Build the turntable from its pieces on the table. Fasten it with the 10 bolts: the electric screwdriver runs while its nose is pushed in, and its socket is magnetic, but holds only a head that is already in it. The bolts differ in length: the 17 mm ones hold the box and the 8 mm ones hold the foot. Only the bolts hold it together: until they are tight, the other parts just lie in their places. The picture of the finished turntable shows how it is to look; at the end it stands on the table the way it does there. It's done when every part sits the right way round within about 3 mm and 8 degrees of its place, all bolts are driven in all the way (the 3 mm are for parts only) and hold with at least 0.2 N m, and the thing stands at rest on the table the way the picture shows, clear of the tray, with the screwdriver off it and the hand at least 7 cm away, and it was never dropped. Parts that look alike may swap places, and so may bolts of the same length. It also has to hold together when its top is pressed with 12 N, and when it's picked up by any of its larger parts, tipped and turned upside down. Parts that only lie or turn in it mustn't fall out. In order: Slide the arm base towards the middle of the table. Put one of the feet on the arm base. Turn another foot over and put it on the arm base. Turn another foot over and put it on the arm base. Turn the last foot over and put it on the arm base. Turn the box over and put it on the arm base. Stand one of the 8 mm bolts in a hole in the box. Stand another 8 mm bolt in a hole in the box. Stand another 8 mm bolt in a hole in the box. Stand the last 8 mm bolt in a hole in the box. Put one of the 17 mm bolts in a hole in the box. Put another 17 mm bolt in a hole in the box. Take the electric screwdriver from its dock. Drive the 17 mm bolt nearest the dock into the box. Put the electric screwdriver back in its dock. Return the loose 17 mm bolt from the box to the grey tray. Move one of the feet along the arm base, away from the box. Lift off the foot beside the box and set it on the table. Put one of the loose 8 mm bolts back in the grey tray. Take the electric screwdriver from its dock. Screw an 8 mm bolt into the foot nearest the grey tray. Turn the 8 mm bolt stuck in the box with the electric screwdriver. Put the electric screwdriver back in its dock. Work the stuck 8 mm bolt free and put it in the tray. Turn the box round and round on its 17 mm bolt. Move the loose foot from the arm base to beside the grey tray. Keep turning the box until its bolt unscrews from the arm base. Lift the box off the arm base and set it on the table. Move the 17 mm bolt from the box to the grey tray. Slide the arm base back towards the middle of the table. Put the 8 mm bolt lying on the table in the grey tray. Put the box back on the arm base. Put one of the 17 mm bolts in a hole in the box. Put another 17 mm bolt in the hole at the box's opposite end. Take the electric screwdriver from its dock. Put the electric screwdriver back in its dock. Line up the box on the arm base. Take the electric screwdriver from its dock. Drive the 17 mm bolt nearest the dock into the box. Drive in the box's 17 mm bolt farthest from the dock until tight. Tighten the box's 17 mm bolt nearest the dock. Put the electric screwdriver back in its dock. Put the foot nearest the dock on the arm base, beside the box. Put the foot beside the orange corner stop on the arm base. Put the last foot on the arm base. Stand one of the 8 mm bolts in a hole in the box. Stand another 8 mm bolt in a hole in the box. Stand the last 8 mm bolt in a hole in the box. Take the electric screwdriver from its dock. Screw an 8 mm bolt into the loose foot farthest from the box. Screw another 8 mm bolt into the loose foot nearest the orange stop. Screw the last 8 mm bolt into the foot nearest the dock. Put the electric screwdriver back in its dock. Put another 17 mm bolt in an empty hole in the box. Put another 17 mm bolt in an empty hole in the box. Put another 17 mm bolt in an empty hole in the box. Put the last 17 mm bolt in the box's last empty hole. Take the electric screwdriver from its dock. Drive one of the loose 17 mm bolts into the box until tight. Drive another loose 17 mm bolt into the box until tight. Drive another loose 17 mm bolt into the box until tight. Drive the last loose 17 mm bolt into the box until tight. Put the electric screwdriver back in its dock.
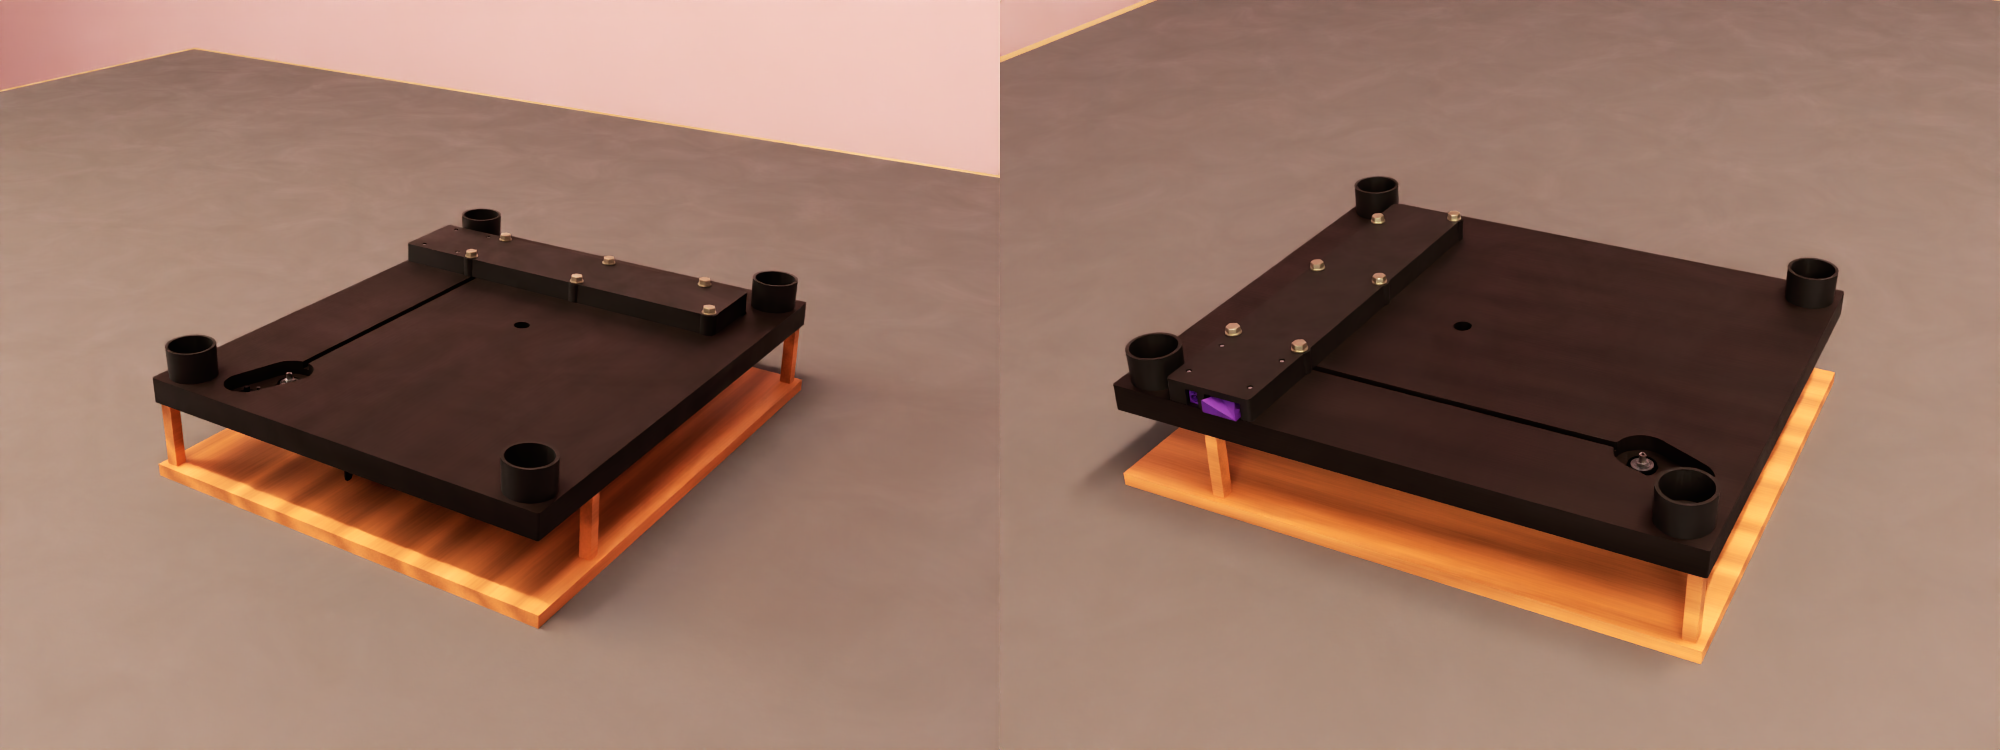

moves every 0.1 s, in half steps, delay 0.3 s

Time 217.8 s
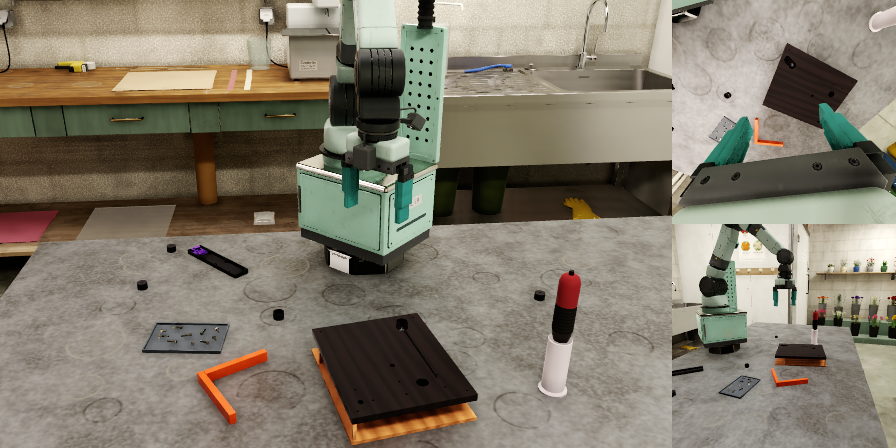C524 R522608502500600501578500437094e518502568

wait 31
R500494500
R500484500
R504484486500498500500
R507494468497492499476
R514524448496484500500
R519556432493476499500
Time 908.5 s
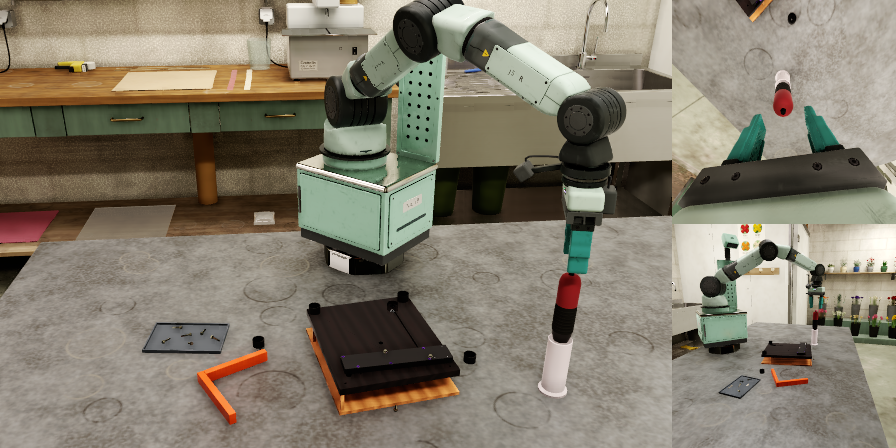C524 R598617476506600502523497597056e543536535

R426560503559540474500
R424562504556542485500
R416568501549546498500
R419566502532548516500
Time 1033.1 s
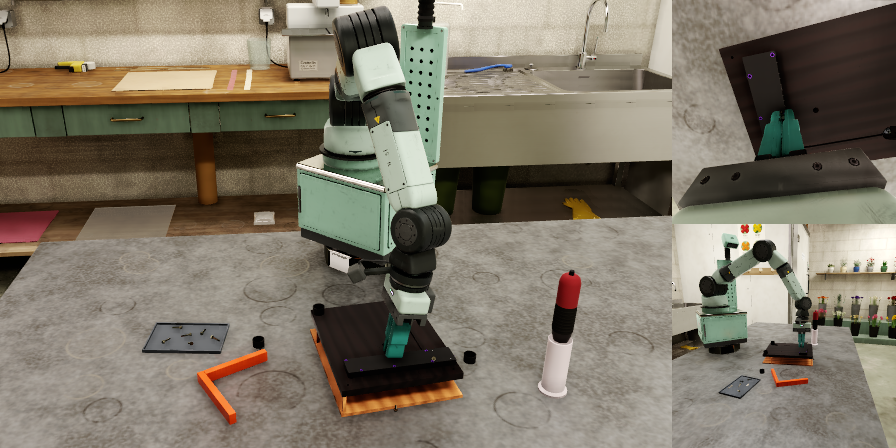C524 R530664480484599497479500598006e518542527

R498502501499500503500
hold
R500502500500500504500
hold
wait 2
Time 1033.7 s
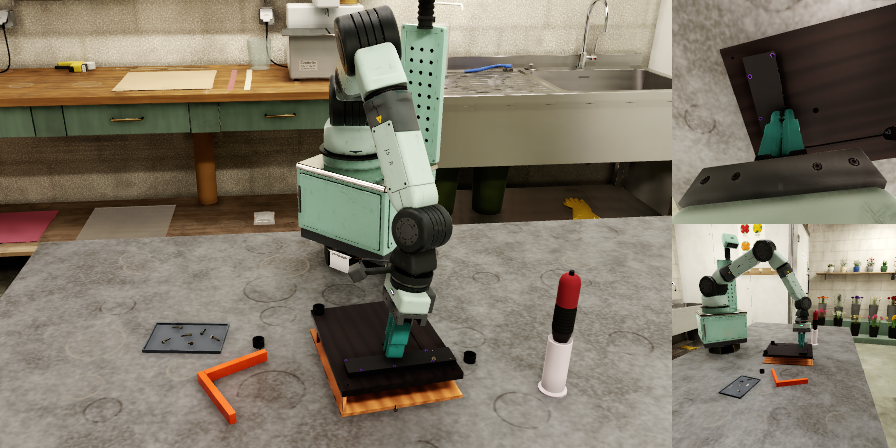C524 R529664480483598496479500598006e519541527

hold
hold
hold
hold
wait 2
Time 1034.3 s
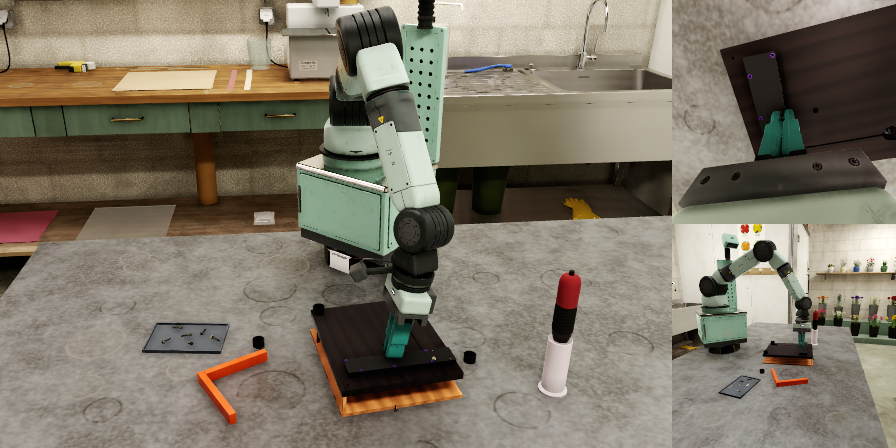C524 R529664480482598497479499598006e519541527

hold
hold
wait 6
R498504501499500503500
hold
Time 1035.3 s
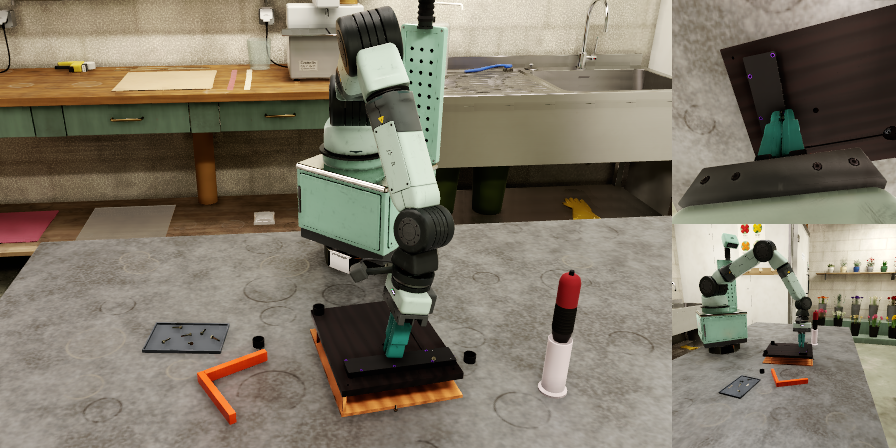C524 R530664480482598497479499598006e519541527

R498502501499500503500
hold
hold
hold
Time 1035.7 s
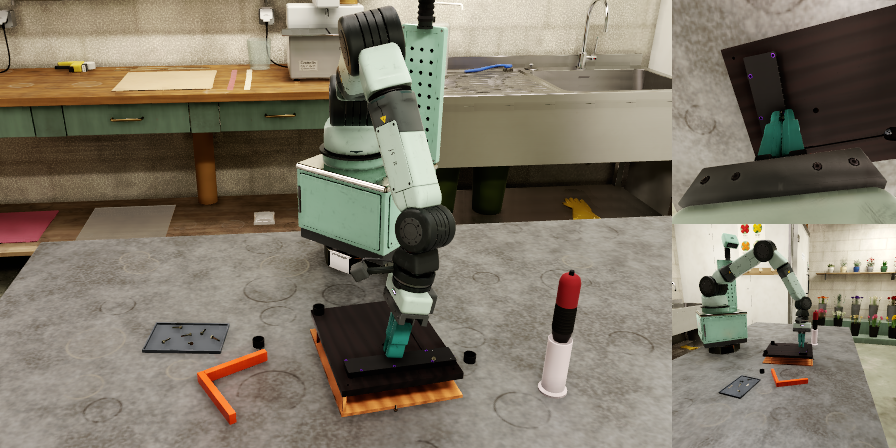C524 R529664480481598496479500598006e520541527

hold
hold
hold
hold
hold
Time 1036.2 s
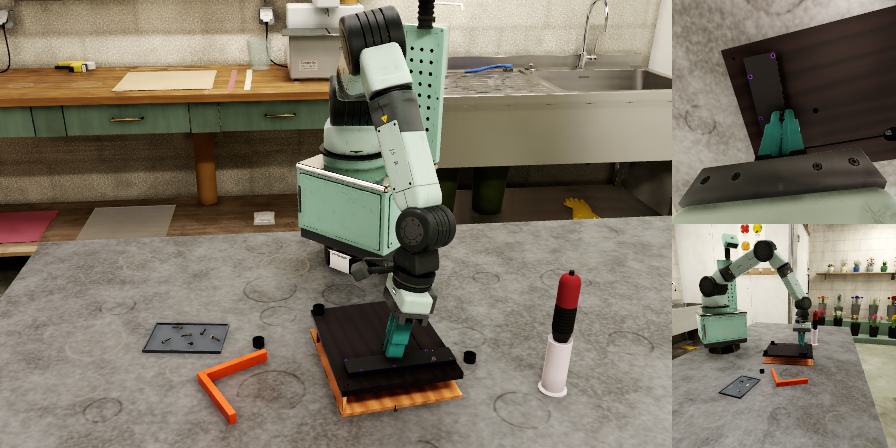C524 R529664480481598496479500598006e520541527

hold
hold
hold
hold
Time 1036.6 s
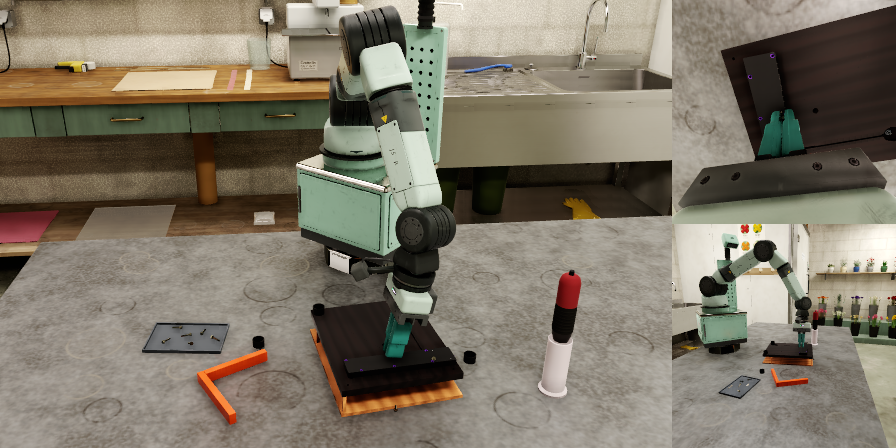C524 R529664480481598496479500598006e520541527

hold
hold
hold
R500504500501500502500
R500502500500500504500
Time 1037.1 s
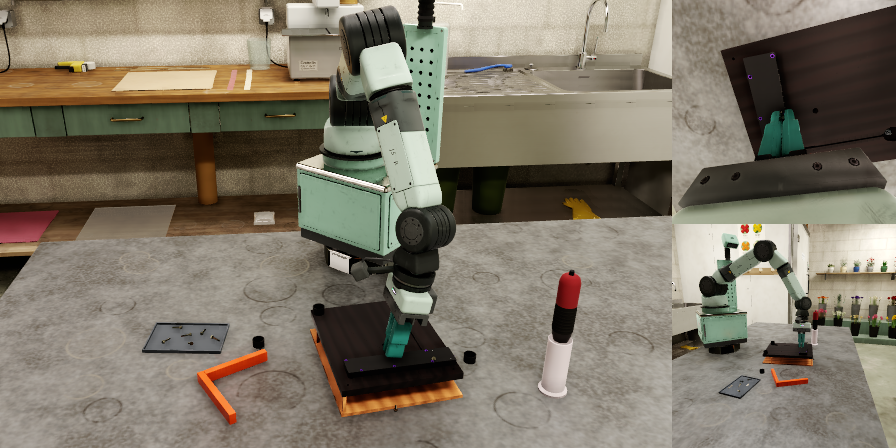C524 R529664480481598496479500598006e520541527

hold
hold
hold
hold
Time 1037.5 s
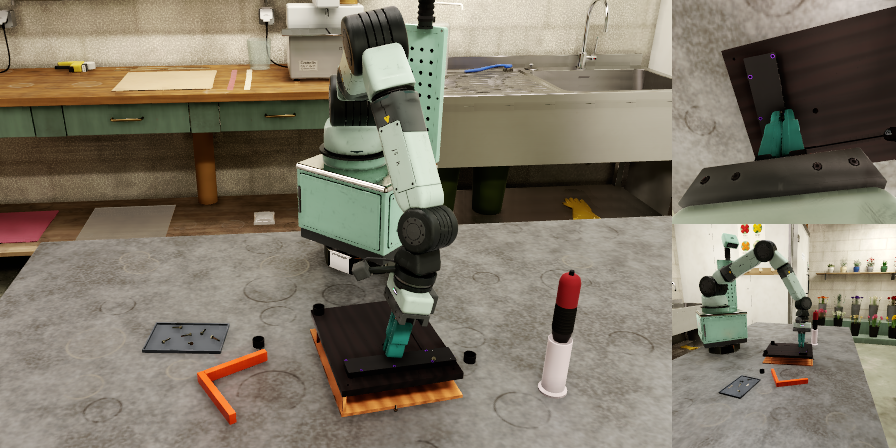C524 R529664480479598496479499598006e522541527

hold
hold
hold
hold
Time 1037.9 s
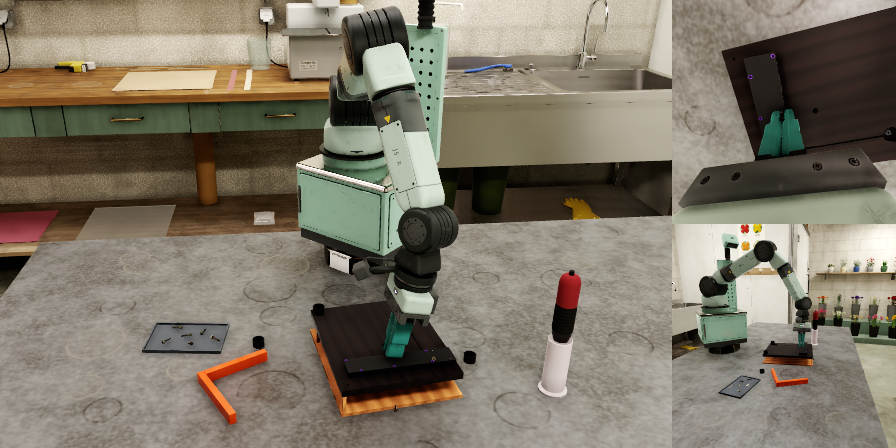C524 R529664480479598496479499598006e521541527

hold
hold
hold
hold
hold
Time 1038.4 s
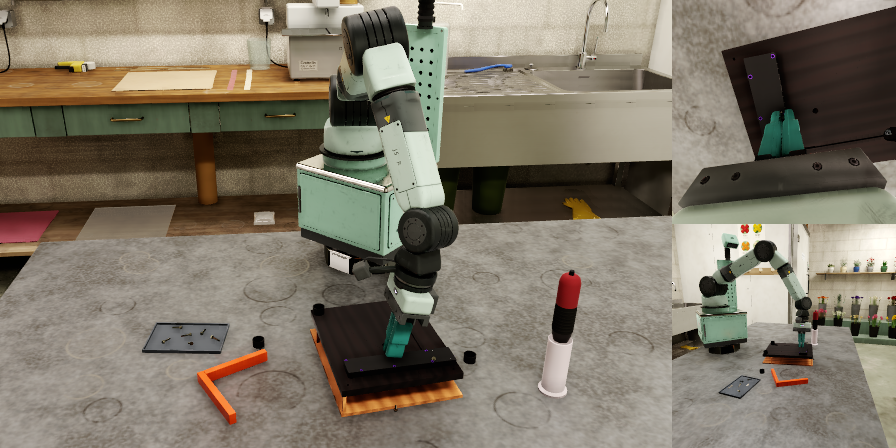C524 R529664480479598496479499598006e521541527

hold
hold
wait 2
R500502500499500503500
R500502500498500505500
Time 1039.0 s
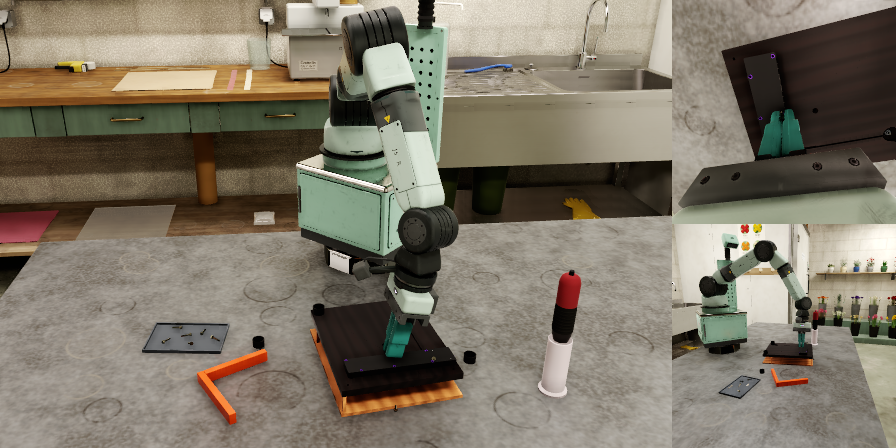C524 R529664480479598496479499598006e521541527

hold
hold
hold
hold
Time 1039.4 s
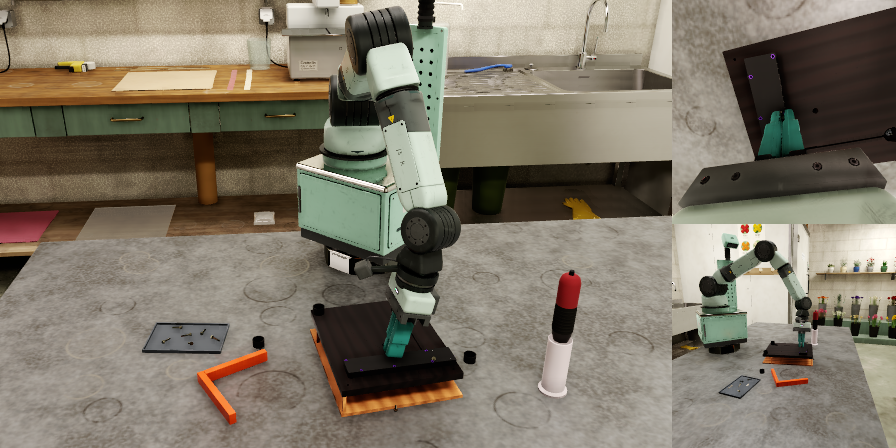C524 R529664480477597495479500598006e523541527

hold
hold
hold
hold
hold
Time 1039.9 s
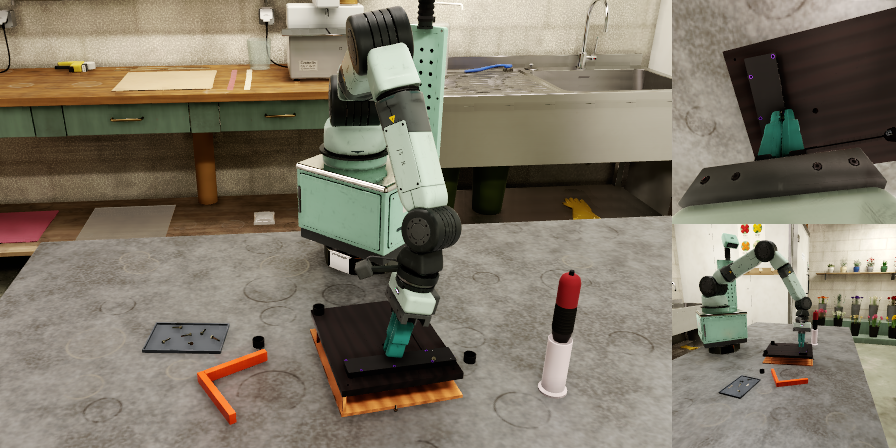C524 R529664480477597496479500598006e523541527

hold
hold
hold
hold
hold
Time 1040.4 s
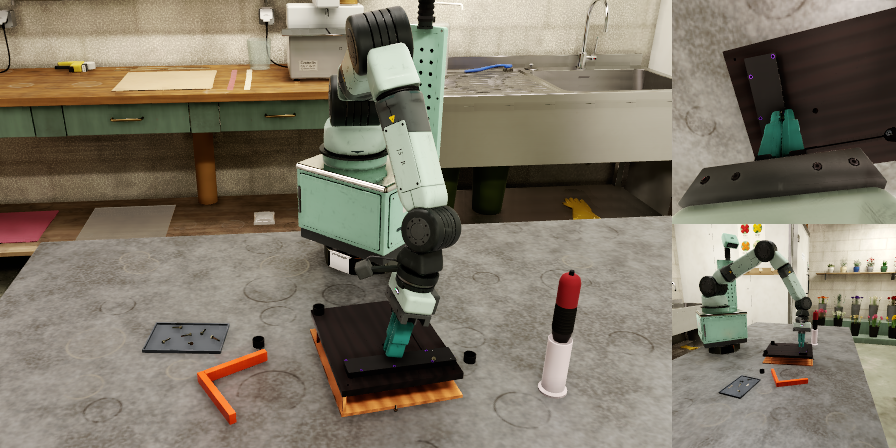C524 R529664480477597495479500598006e523541527

hold
hold
hold
R500502500499500503500
hold
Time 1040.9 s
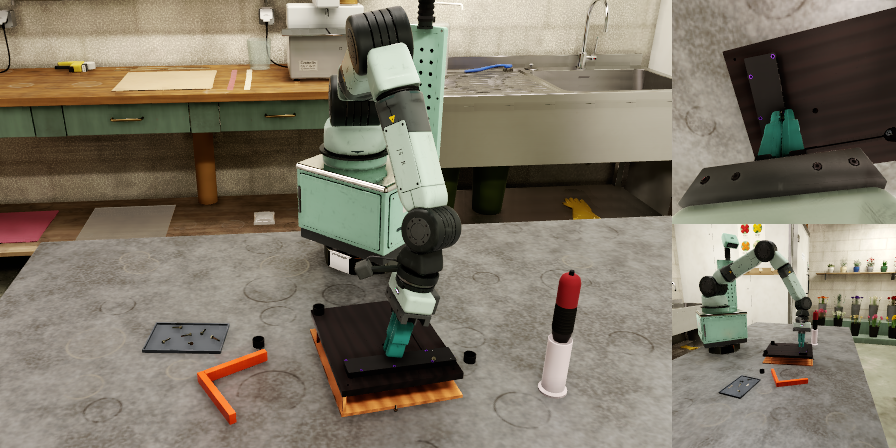C524 R529664480477597496479499598006e523541527

hold
hold
hold
hold
hold
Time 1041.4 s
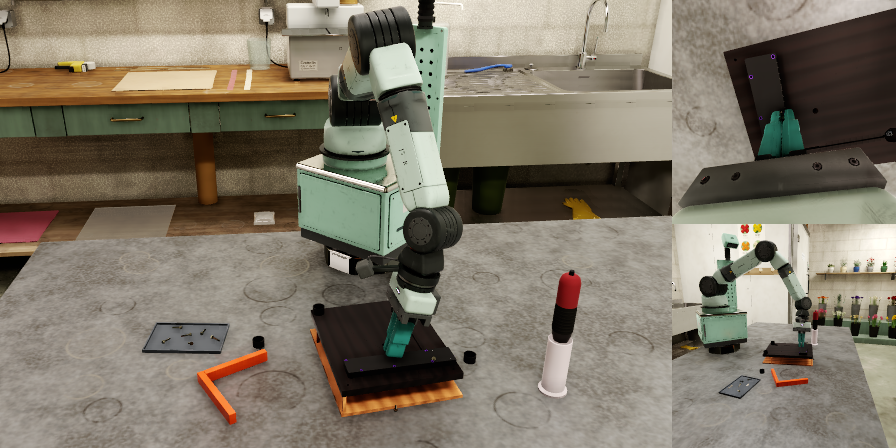C524 R529664480476597495479500598006e524541528

hold
hold
hold
hold
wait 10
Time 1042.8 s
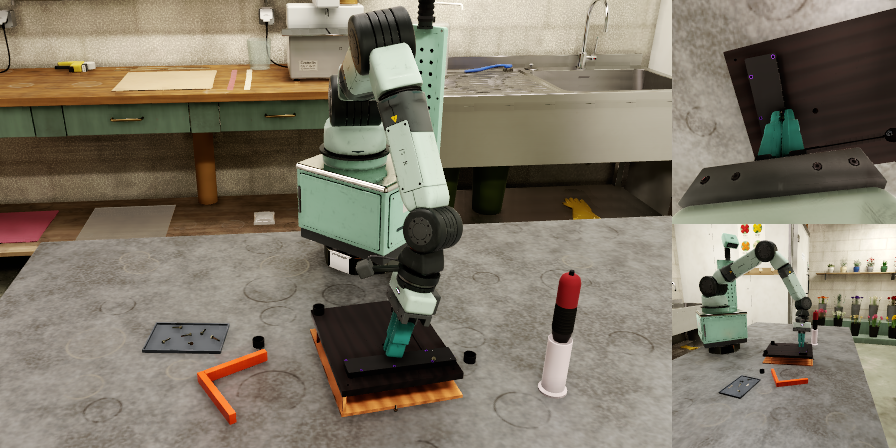C524 R530664480476597495479500598006e524541528

hold
hold
hold
hold
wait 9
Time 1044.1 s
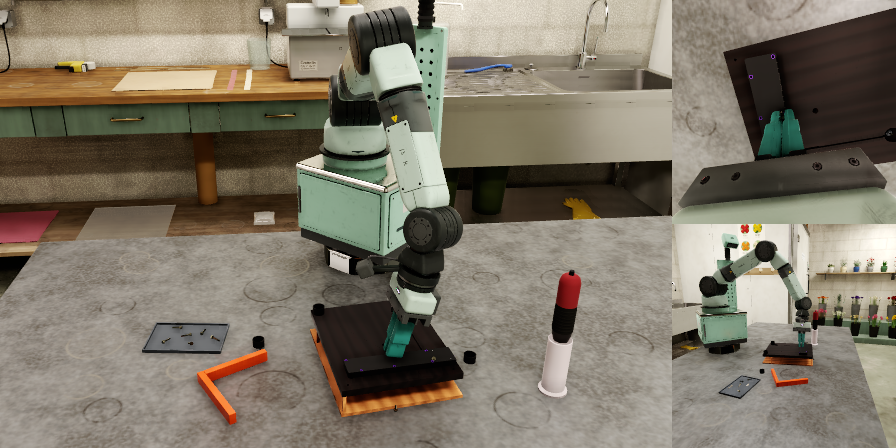C524 R530664480476597495479500598006e524541528

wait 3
R498502501
R498500501
R498498501
hold
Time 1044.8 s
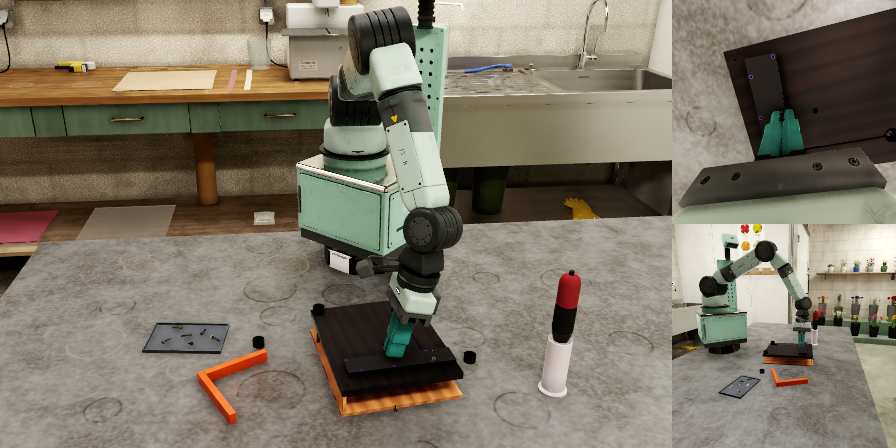C524 R530664480476597495479500598006e524541528

hold
hold
hold
hold
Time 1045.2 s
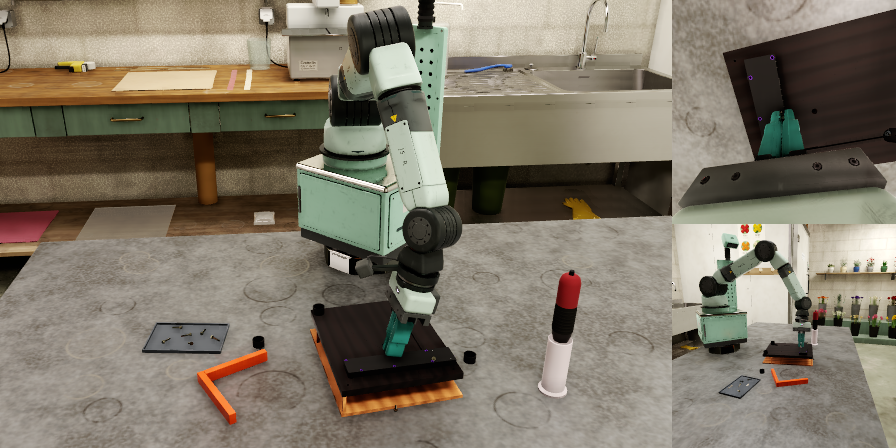C524 R529664480476597495479500598006e524541528

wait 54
R500496500
R500492500
R500490500
R500492500
R500494500
hold
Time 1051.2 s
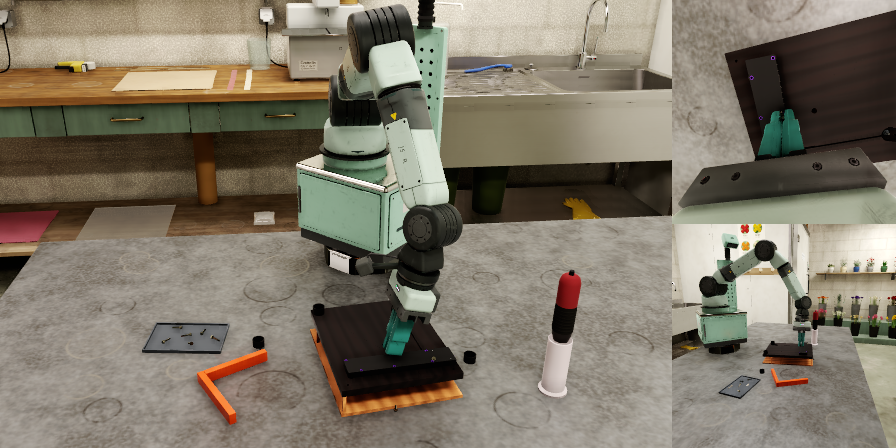C524 R529662480476597495479500598006e524540528

hold
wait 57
R500492500
R499482498
R486476503500506500500
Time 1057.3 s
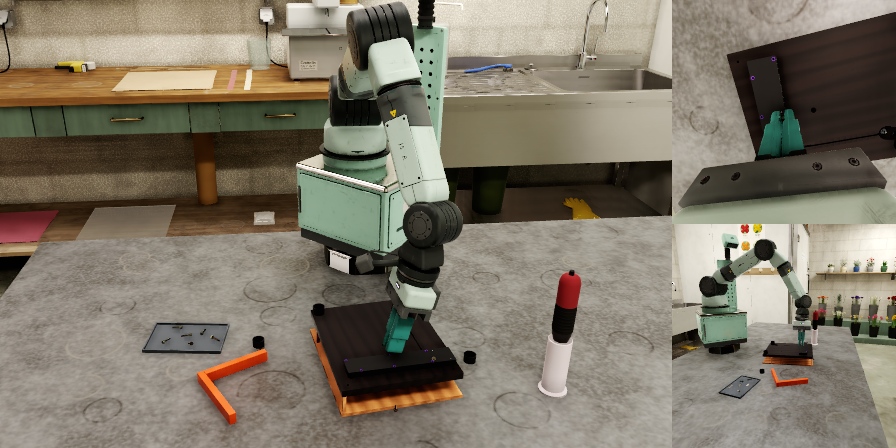C524 R529662480476597495479500598006e523540528

R466478510499516498500
R440490520496532497500
R419506527495548496500
R409514530493560492500
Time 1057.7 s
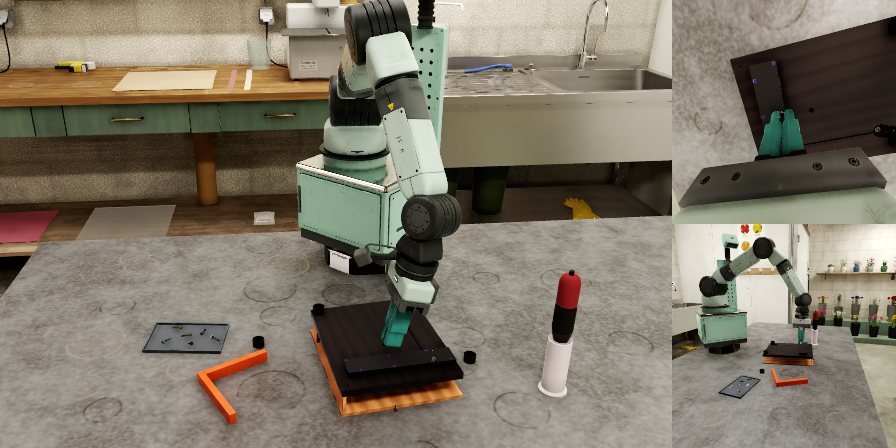C524 R525657482476597496486500599006e521536530

R405516531495568491500
R411516529495570491500
R414516526494572494500
R421514524494570494500
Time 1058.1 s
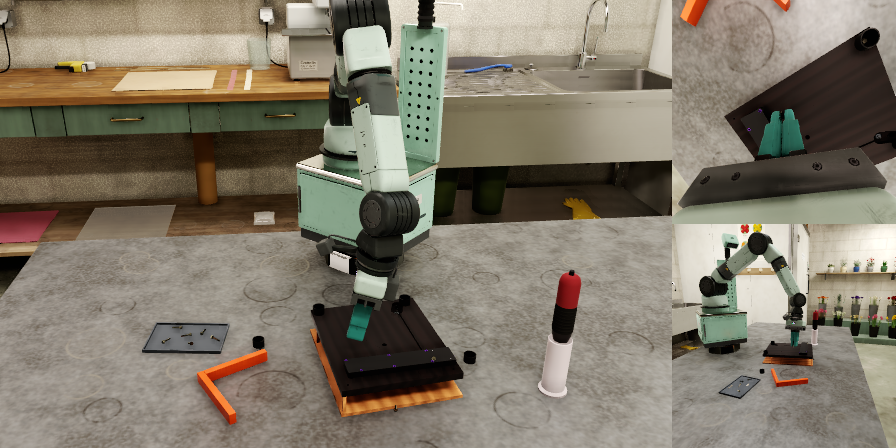C524 R506660488480598502530504595006e512534531

R421512524494570494500
R419514523495572496500
R421514524497570495500
R418514526497572495500
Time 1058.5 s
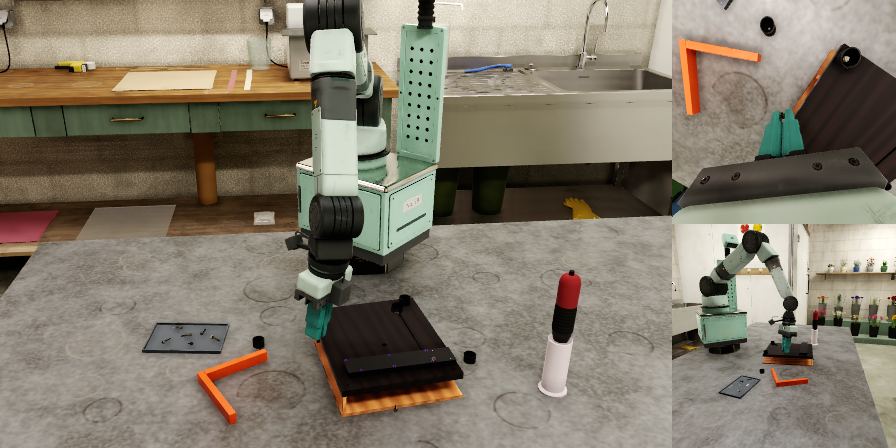C524 R492662492486599506569505573006e502535532

R416512526497570495500
R414514527497570495500
R411516529498570497500
R409518530498568497500
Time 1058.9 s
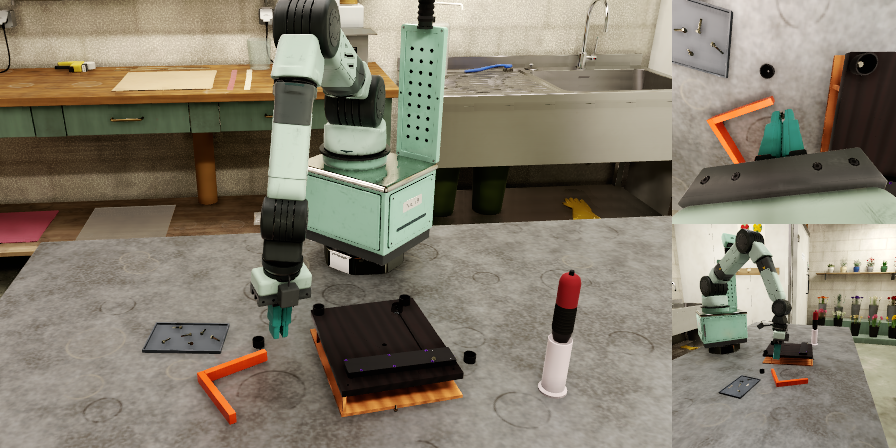C524 R475665497493599509595504530006e490537534

R406518532498566497500
R415518532498556497500
R422520528499546498500
R443526521500530500500
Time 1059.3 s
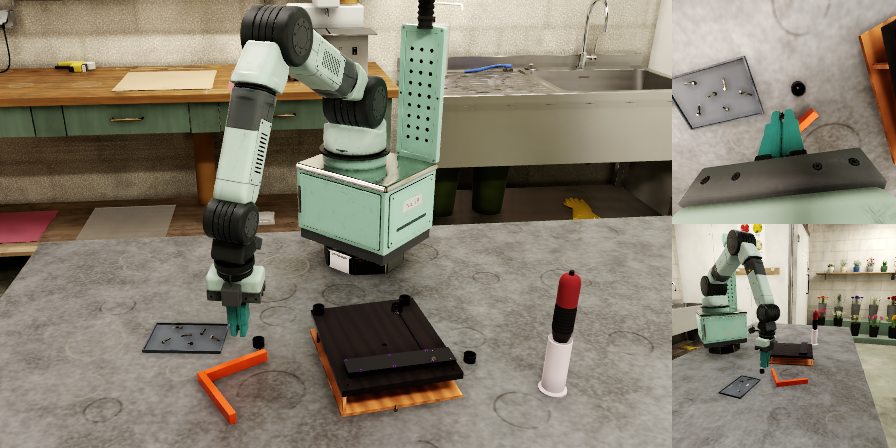C524 R456669504501600509598501481006e477541537

R464532513500518500500
R487524505500508500500
R494512501
hold
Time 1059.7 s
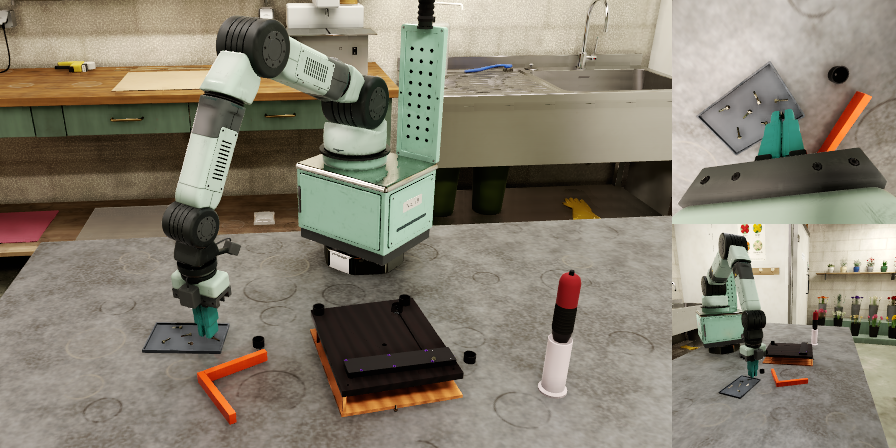C524 R444674508504600508590500457006e468547539

R500500500
hold
hold
hold
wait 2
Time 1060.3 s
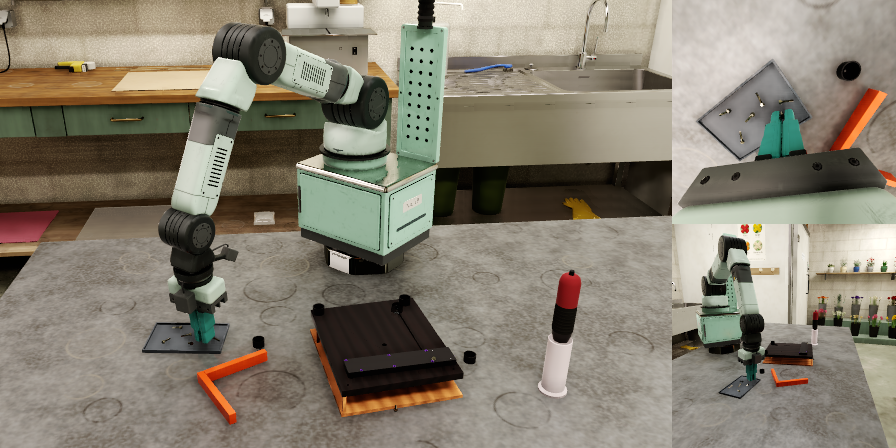C524 R443676508504600508590500456006e467548539

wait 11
R500502500
R501508502499502498500
R499512503
R498514501499502498500
R500510500
R500508500
R500506500
